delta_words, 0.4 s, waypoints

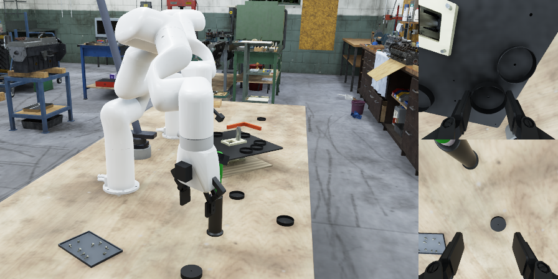R -21 433 895, 2 99 10, 76 5 -64, 72. L -24 473 1619, 0 100 0, -61 0 -79, 51. Camera 596, 1 29 96, 100 -2 0

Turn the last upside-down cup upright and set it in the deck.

R left 14 down 106 near 53 tipnear 6 cw 2 tipleft 1 L right 0 close 9
